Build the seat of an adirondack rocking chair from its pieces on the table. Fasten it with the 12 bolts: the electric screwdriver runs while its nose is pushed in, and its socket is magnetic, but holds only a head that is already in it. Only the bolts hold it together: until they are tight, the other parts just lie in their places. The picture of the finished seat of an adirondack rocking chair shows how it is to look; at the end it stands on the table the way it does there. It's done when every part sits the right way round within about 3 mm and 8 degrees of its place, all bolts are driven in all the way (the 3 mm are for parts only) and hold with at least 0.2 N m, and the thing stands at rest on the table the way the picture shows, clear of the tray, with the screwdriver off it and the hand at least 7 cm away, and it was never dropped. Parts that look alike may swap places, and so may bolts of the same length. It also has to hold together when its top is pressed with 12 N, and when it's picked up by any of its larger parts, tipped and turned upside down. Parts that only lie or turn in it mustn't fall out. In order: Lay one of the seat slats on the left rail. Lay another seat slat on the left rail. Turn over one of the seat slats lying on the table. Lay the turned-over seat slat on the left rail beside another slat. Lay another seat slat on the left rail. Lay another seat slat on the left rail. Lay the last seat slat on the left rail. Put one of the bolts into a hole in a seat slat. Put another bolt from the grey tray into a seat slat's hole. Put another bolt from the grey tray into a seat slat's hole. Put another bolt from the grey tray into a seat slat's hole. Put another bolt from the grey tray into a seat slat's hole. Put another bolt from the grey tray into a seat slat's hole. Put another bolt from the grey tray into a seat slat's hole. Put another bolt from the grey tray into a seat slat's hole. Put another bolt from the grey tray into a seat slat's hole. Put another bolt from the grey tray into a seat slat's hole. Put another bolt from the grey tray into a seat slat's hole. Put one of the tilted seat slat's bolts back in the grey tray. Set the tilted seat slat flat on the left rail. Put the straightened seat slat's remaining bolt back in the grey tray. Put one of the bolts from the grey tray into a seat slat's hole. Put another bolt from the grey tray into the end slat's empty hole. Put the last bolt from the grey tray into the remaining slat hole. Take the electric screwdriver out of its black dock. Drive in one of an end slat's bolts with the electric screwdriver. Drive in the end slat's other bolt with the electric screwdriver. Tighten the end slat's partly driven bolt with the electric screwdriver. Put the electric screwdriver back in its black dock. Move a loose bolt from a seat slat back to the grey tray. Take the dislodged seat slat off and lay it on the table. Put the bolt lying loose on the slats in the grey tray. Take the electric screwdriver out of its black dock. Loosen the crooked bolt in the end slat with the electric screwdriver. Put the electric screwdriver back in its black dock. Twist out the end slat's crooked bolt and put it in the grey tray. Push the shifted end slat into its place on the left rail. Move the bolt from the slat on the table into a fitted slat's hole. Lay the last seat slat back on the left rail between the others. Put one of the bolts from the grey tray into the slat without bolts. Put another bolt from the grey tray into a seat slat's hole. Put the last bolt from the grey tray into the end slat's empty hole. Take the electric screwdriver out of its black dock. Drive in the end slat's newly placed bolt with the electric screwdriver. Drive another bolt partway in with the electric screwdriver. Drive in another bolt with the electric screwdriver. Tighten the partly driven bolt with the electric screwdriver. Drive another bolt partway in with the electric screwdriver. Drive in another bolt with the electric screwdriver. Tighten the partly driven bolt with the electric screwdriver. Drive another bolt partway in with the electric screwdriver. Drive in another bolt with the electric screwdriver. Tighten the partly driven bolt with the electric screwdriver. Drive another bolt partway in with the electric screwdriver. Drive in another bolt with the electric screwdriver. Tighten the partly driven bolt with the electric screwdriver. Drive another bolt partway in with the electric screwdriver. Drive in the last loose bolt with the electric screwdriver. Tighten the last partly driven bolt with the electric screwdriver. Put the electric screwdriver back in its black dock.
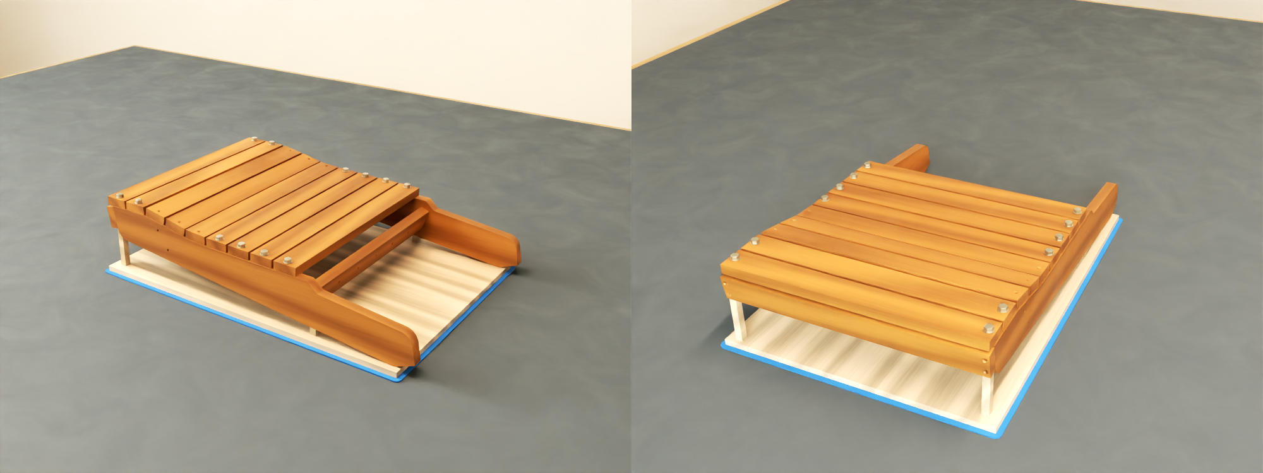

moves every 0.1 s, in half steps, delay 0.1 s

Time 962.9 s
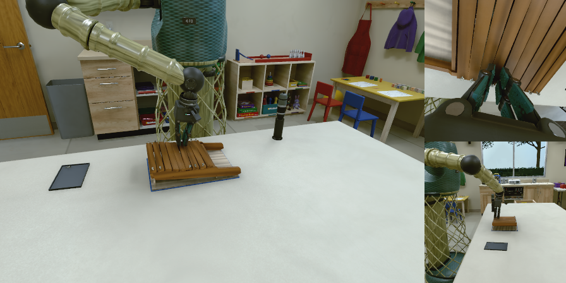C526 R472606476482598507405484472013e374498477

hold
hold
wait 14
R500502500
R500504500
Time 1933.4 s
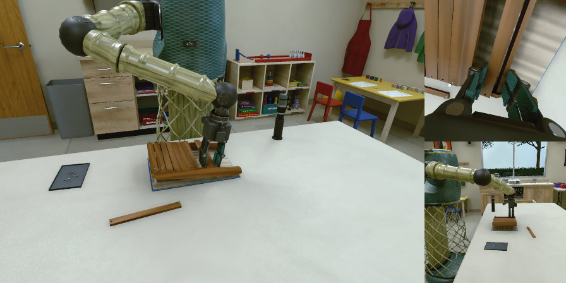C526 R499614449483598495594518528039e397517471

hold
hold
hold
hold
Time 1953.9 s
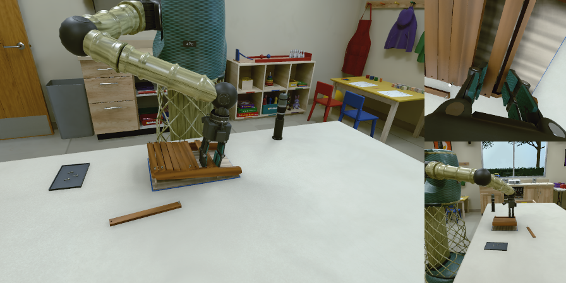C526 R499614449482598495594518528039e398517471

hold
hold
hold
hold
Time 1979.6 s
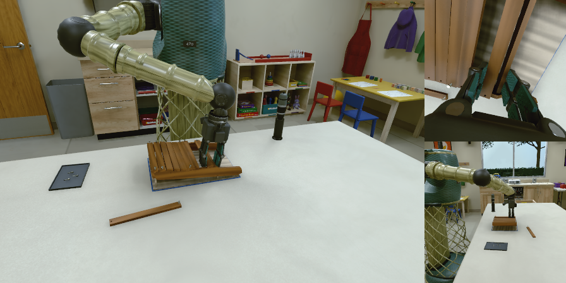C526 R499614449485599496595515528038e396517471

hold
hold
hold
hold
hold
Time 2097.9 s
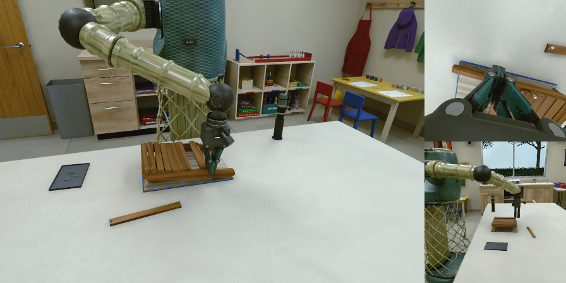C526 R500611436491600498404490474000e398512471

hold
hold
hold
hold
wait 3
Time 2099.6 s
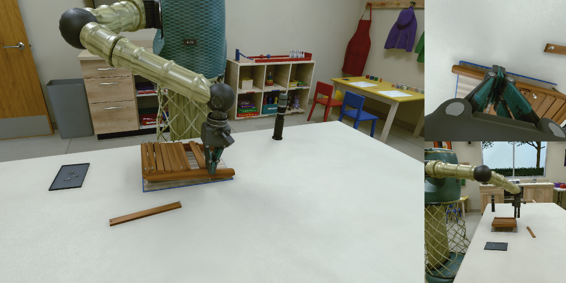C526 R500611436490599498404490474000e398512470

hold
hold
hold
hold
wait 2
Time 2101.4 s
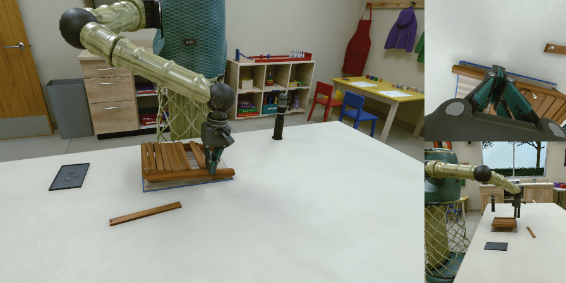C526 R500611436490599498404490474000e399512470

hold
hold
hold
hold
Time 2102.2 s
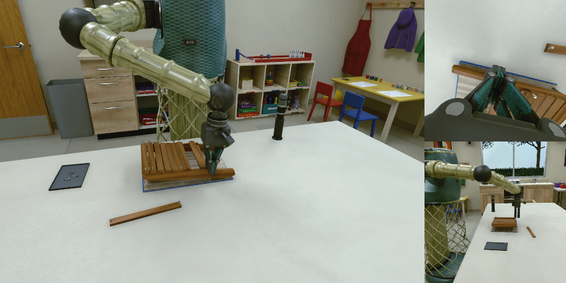C526 R500611436490599498404490474000e398512470

hold
hold
hold
hold
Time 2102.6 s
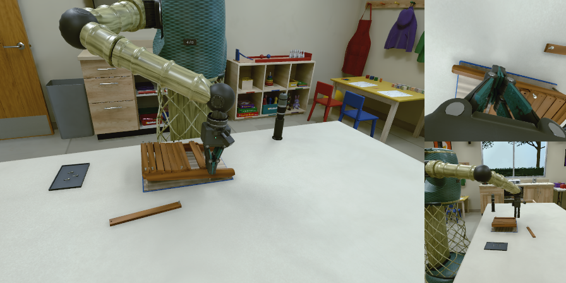C526 R500611436490599498404490474000e398512470

hold
hold
hold
hold
hold
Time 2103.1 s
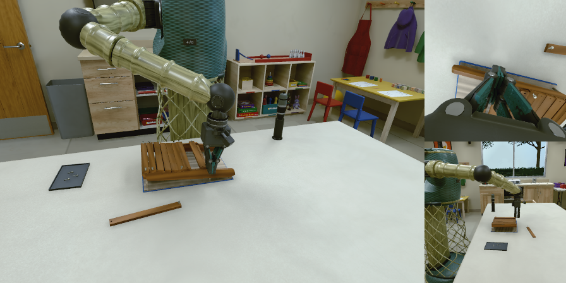C526 R500611436490599498404490474000e398512470

hold
hold
R484528497
R484530497
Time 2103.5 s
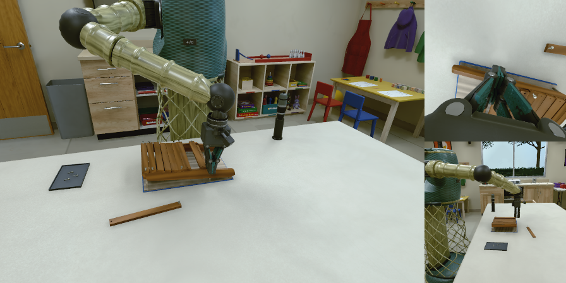C526 R500611436490599498404490474000e398512470

hold
R482532495
hold
hold
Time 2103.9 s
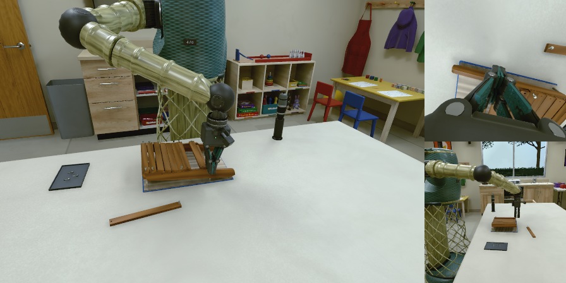C526 R500611436490599498404490474000e398512470

hold
hold
hold
hold
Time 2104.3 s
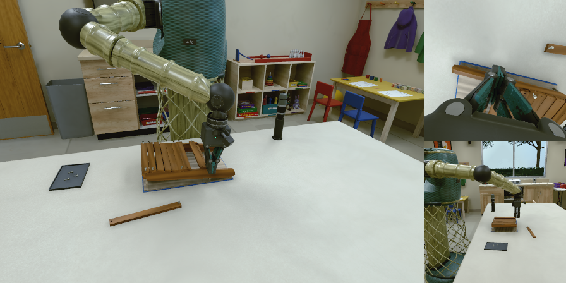C526 R500611436490599498404490474000e398512470

hold
hold
hold
hold
hold
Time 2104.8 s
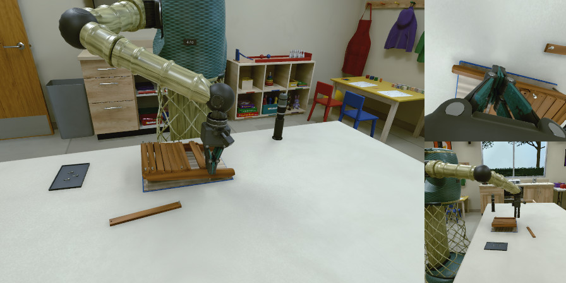C526 R500611436490600498404490474000e398512470

hold
hold
hold
hold
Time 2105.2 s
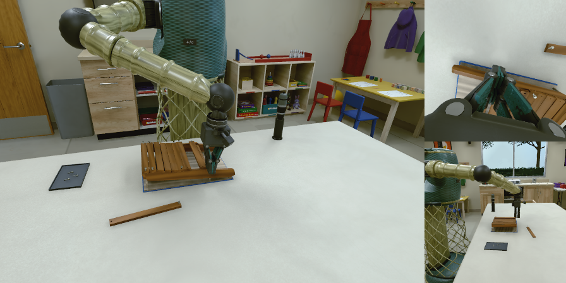C526 R500611436490600498404490474000e398512471

hold
hold
hold
hold
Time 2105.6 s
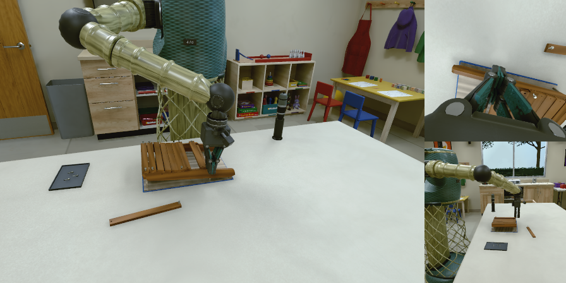C526 R500611436490600498404490474000e398512470

hold
hold
hold
hold
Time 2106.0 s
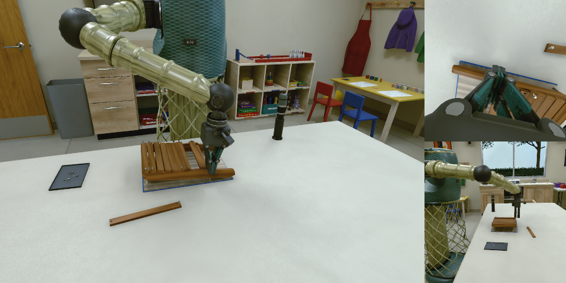C526 R500611436490600498404490474000e398512470

hold
hold
hold
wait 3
R482532495498498500500
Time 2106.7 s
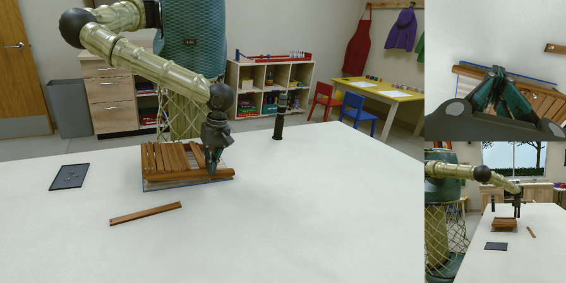C526 R500611436490600498404490474000e398512470

R482532495500498498500
R482532495500500496500
R482532495500500496500
hold
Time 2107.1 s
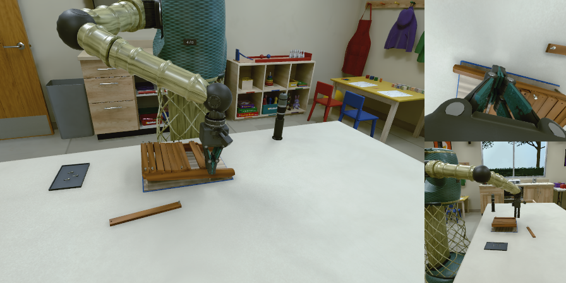C526 R500611436494600499403494474000e396512471

hold
hold
hold
hold
hold
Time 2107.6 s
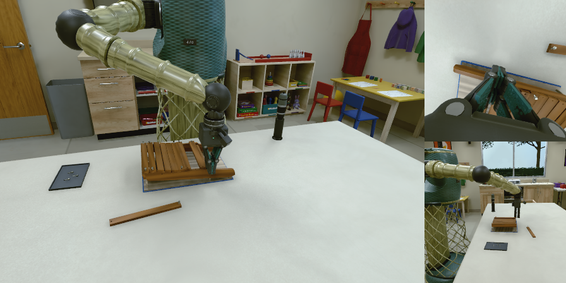C526 R500611436495600500403495474000e395513471

hold
hold
hold
hold
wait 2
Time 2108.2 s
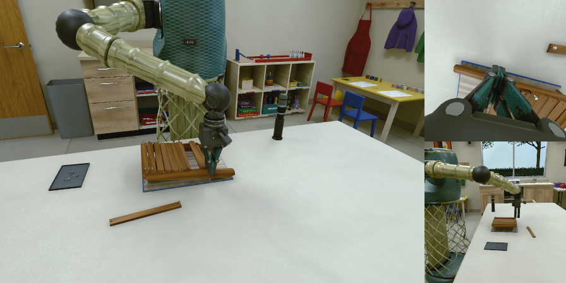C526 R500611436495600500403495474000e395513471

hold
hold
hold
hold
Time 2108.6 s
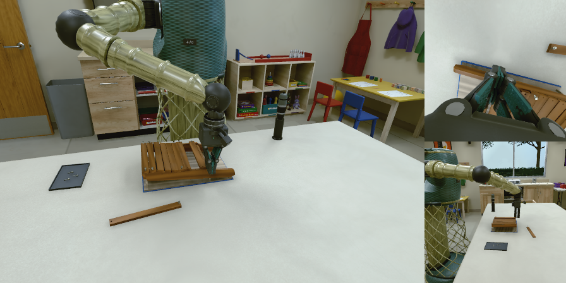C526 R500611436495600500403495474000e395513471

hold
hold
R482532495498498500500
R482532495500498498500
R482532495500498496500
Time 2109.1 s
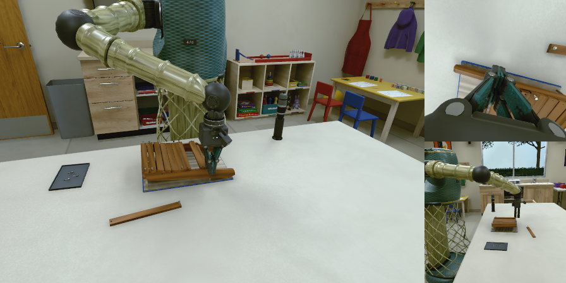C526 R500611436495600500403495474000e395513471

R482532495500498496500
hold
hold
hold
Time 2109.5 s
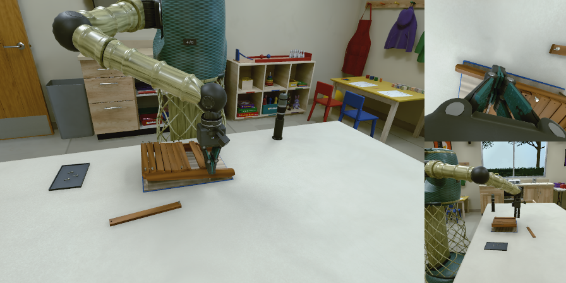C526 R500611436500600501403500474000e392514472

hold
hold
hold
hold
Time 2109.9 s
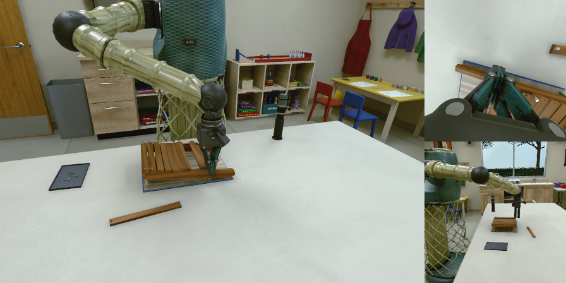C526 R500611436500600501403500474000e392514472

hold
hold
hold
hold
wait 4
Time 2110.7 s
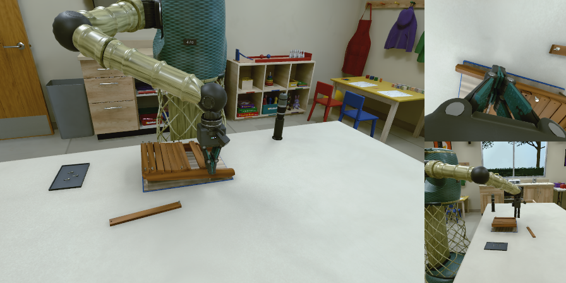C526 R500611436500600501403500474000e392514472

hold
hold
hold
R482532495498500502500
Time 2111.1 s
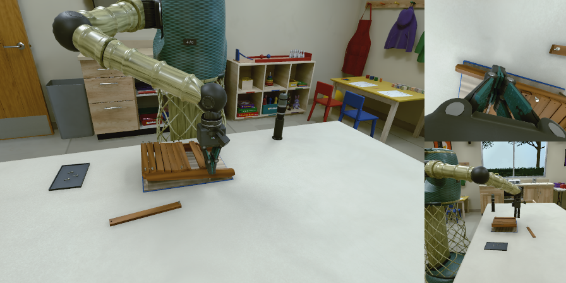C526 R500611436500600501403500474000e392514472

R482532495498500498500
R480532495500500496500
R480532495500498496500
R480532495500498498500
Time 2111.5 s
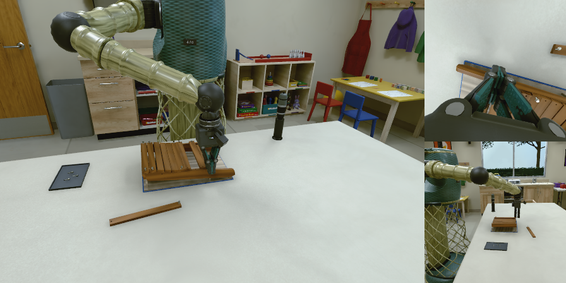C526 R500611436503600502403504475000e391515472

hold
hold
hold
hold
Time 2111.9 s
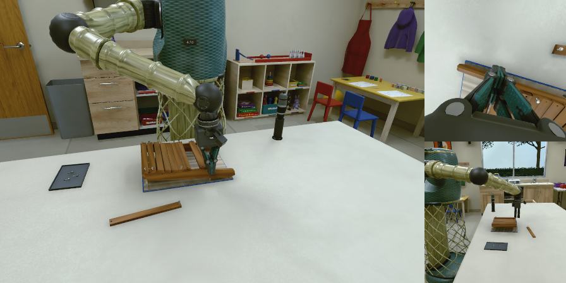C526 R500611436505600503404506474000e389515472

hold
hold
hold
hold
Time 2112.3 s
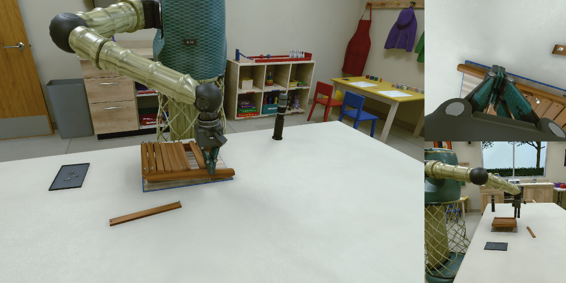C526 R500611436505600503404506474000e389515472

hold
hold
hold
hold
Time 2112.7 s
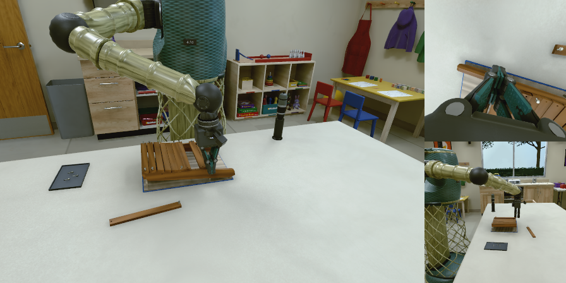C526 R500611436505600503404506474000e389515472

hold
hold
hold
hold
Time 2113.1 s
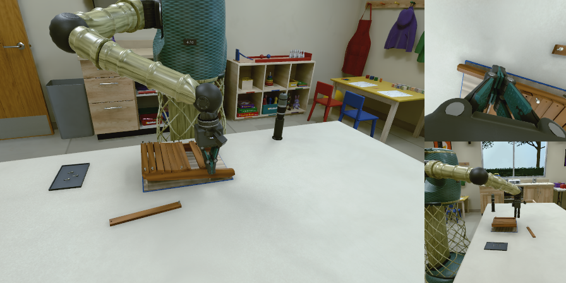C526 R500611436505600503404506474000e389515472

hold
hold
hold
hold
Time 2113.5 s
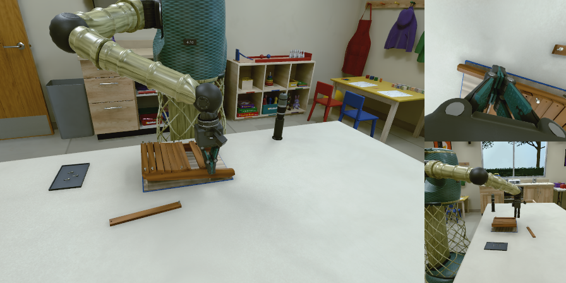C526 R500611436505600503404506474000e389515472

hold
hold
hold
hold
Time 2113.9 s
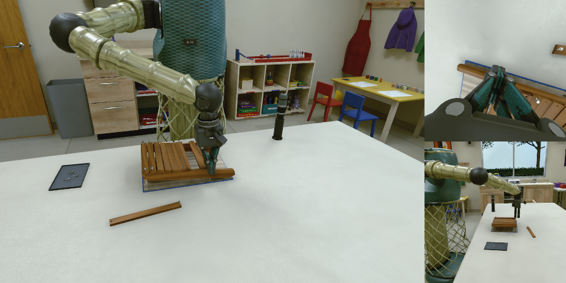C526 R500611436505600503404506474000e389515472

hold
hold
hold
hold
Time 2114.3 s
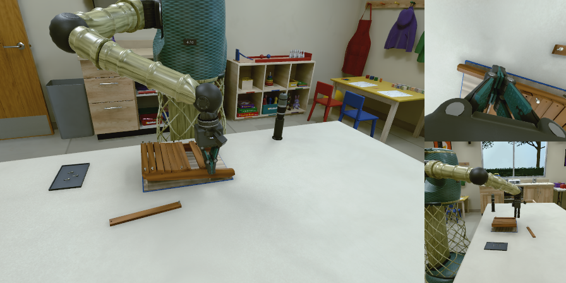C526 R500611436505600503404506474000e389515472

hold
hold
hold
hold
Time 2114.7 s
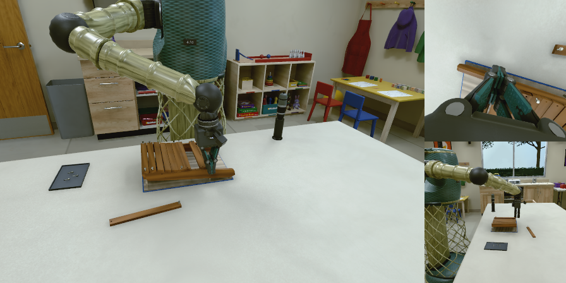C526 R500611436505600503404506474000e389515472

hold
hold
hold
hold
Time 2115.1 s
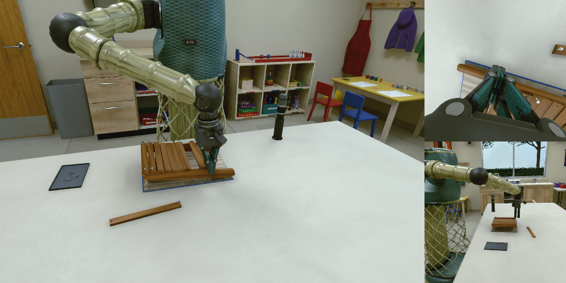C526 R500611436505600503404506474000e389515472

hold
hold
hold
hold
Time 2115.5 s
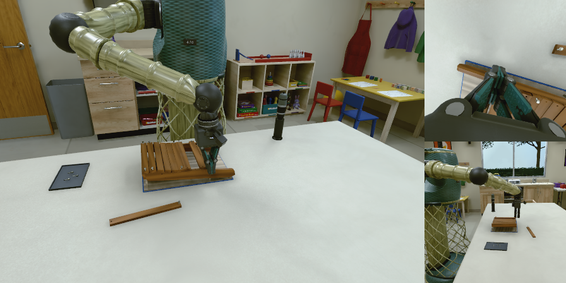C526 R500611436505600503404506474000e389515472

hold
hold
R482532495498498502500
R480532495498498500500
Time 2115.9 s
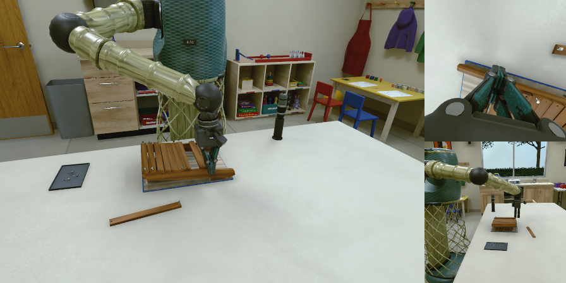C526 R500611436505600503404506474000e389515472

R480532493498500498500
R480532493500500496500
hold
R480534495498498500500
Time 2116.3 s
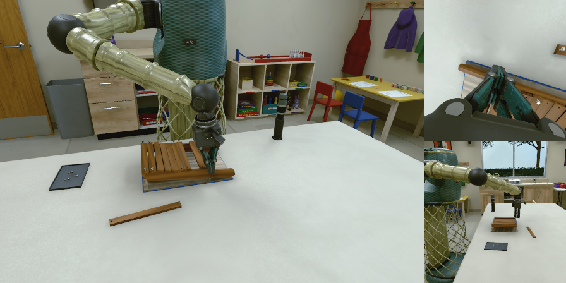C526 R499611436510599504404510475000e387516473

hold
R482534495
hold
hold
hold
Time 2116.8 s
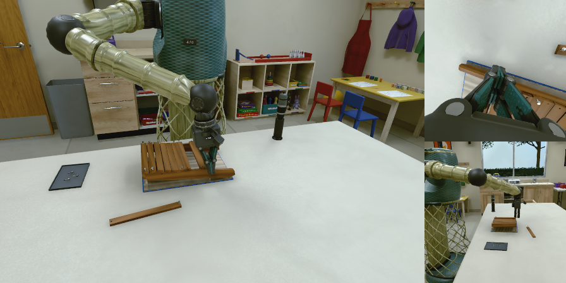C526 R499611436510599504404511475000e386517473

hold
hold
hold
hold
hold
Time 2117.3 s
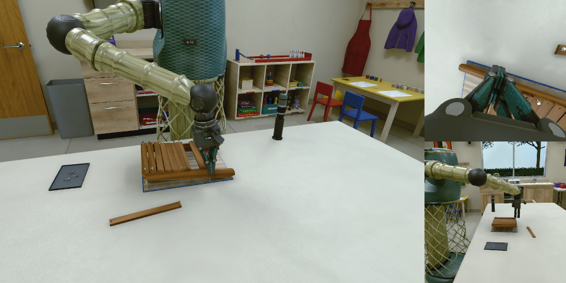C526 R499611436510599504404511475000e386517473

hold
hold
hold
hold
hold
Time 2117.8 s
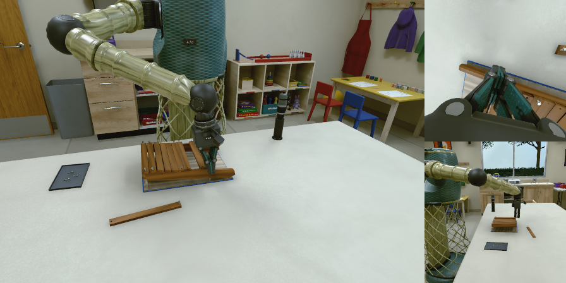C526 R500611436511599504404511475000e386517473

hold
hold
hold
hold
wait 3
